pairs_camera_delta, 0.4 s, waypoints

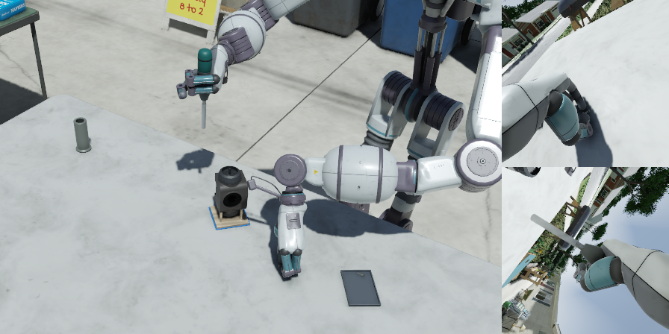R -190 -208 1492, -90 21 -38, 43 53 -73, 0, tips 48 75 129, 29 48 84, 7 48 83. L 86 255 1530, -5 80 60, -16 -60 79, 3, tips 24 -41 133, 27 -75 135, 9 -54 93. Base. Camera 1112, 5 -80 -60

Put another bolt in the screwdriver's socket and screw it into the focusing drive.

R: position x=+1 y=-1 z=-1 rotation rx=+0.2 ry=+0.3 rz=-0.4 thumb thumb_x=-1 thumb_y=+4 thumb_z=-2 index index_x=+0 index_y=+7 index_z=-11 middle middle_x=+0 middle_y=+8 middle_z=-10 | L: position x=+0 y=+2 z=+2 grip=-2 thumb thumb_x=+0 thumb_y=-2 thumb_z=+0 index index_x=+1 index_y=+0 index_z=+0 middle middle_x=+0 middle_y=+0 middle_z=+0 | base forward=+0 left=+0 turn_left=+0.0
